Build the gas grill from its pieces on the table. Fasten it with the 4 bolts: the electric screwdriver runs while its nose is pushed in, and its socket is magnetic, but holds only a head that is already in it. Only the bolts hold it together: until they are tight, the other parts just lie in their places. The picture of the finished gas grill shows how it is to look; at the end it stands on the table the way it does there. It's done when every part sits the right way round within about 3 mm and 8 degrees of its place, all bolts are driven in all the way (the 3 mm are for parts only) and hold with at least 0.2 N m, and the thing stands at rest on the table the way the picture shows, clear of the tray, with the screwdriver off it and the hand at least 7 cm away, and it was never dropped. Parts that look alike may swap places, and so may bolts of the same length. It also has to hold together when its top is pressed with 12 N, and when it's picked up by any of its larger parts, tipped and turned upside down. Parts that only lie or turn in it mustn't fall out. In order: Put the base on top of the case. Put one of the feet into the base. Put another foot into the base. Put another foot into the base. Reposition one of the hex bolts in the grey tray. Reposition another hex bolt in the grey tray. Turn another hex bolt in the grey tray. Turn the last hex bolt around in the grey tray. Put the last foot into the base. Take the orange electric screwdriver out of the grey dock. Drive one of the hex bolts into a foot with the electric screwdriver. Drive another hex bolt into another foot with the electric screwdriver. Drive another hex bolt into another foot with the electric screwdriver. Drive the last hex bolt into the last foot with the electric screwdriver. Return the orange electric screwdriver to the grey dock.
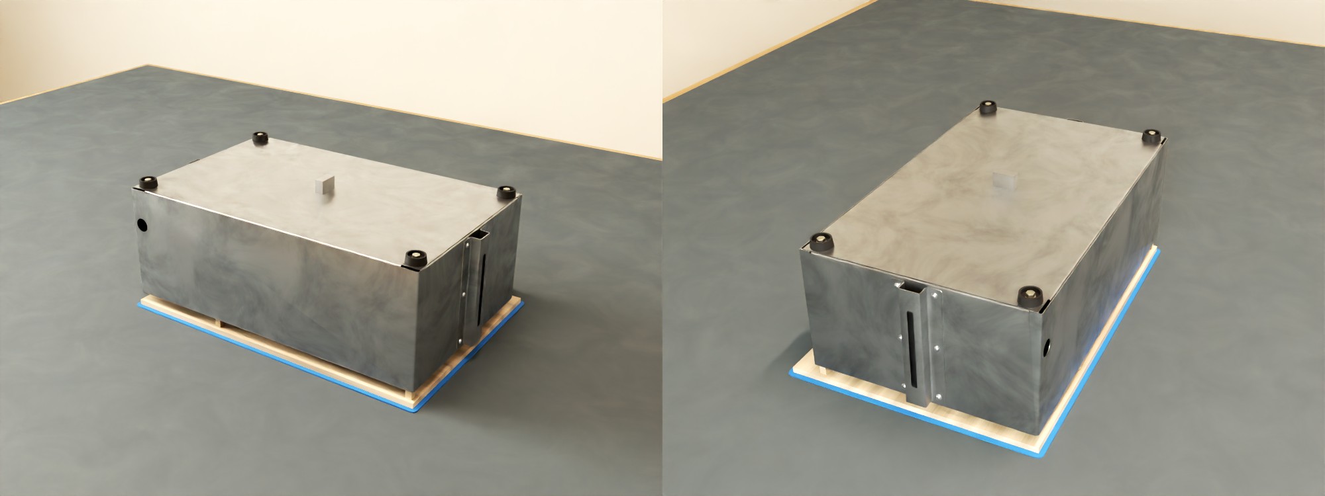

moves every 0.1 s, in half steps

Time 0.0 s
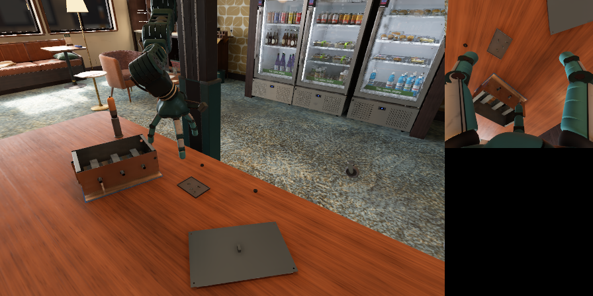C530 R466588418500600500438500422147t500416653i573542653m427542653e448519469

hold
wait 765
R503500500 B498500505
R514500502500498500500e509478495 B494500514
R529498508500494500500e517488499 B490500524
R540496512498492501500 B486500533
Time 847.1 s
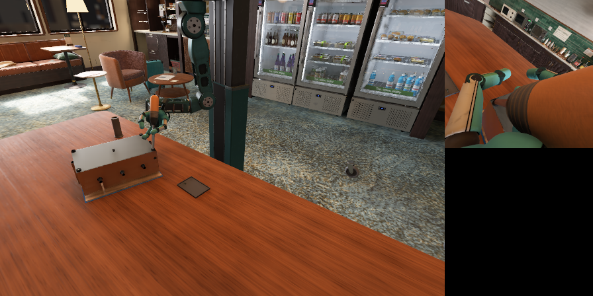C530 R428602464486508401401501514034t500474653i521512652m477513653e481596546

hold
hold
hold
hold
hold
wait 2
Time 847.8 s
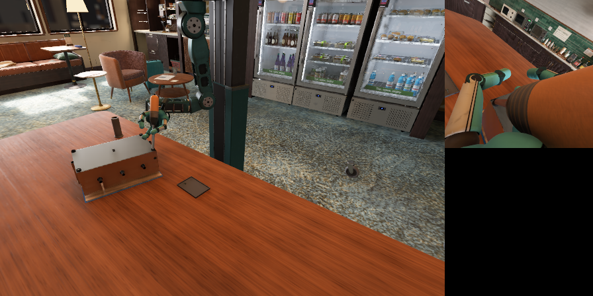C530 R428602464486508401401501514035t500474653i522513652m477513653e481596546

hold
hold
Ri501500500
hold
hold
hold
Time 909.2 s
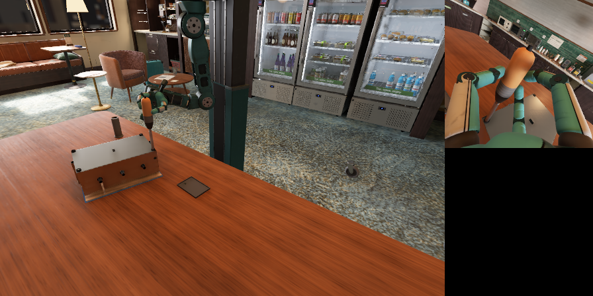C530 R429582465486500401401502514032t500465652i516509648m483510649e480597546

R499508498t500532486i491481491m510481491
Rt500532486i490481490m511480490
R500508500i490480489m511480489
R502510499i490481490m510480490
Rt500533485i491481490m510480490
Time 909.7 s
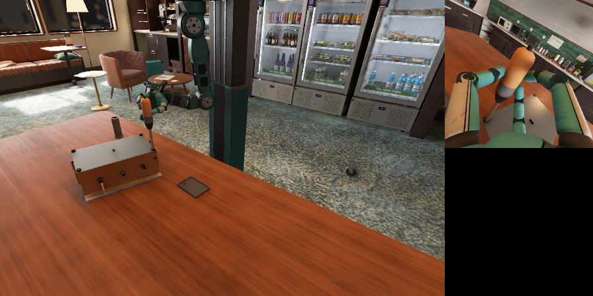C530 R429582465486500401401502514032t500465652i516509648m483510649e480597546

Ri490480490m510480490
Rt500534485i490480490m510480490
R500510500i490480490m510480490
Ri490480490m510480490
Ri490480490m510480490
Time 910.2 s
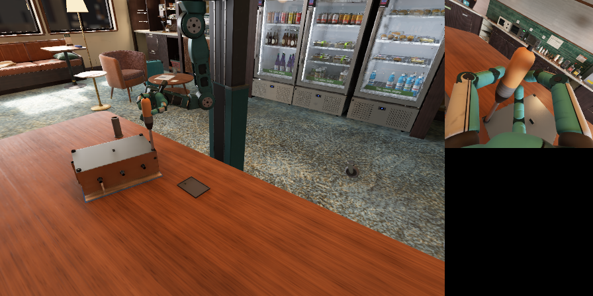C530 R429582465486499401401502514032t500465652i516509648m483510649e480597546

Ri490480490m510480490
Ri490480490m510480490
Ri490480490m510480490
Ri490480490m510480490
Ri490480490m510480490
Ri490480490m510480490
Ri490480490m510480490
Ri490480490m510480490
Ri490480490m510480490
Ri490480490m510480490
Ri490480490m510480490
Ri490480490m510480490
Ri490480490m510480491
Ri490480490m510480491
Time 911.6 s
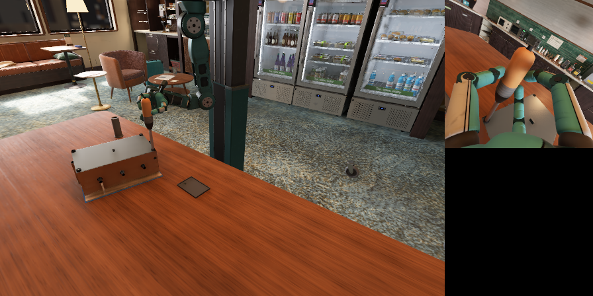C530 R429582465486499401401502514031t500465652i516509648m483510649e480597546

Ri490480490m510480491
Ri490480490m509480491
Ri490480490m509480491
Ri490480490m509480491
Ri490480490m509480491
Ri490480490m509480491
Ri490480490m509480491
Ri490480490m509480491
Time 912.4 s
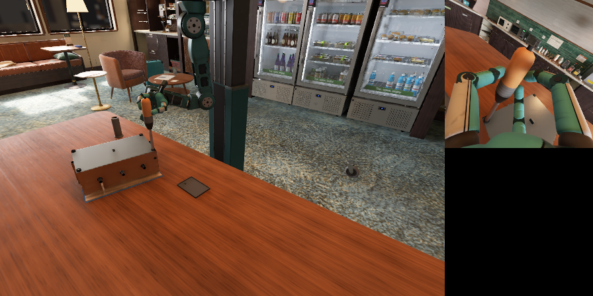C530 R429582465486499401401502514032t500465652i516509648m483510649e480597546

Ri490480490m509480491
Ri490480490m509480491
Ri490480490m509480491
Ri490480490m509480491
Ri490480490m509480491
Ri490480490m509480491
Ri490480490m509480491
Ri490480490m509480491
Ri490480490m509480491
Ri490480490m509480491
Ri490480490m509480491
Ri490480490m509480491
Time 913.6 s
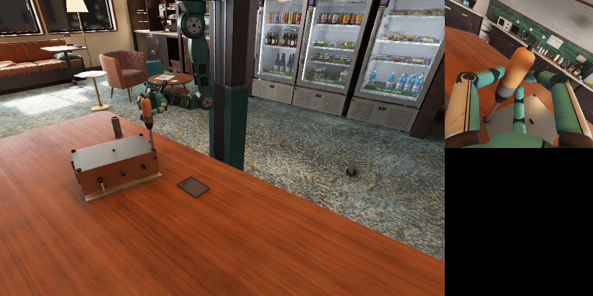C530 R429582465486499401401502514031t500465652i516509648m483510649e480597546

Ri490480490m509480491
Ri490480490m509480491
Ri490480490m509480491
Ri490480490m509480491
R500508497i490480490m509480491
R500502497i490480490m509480491
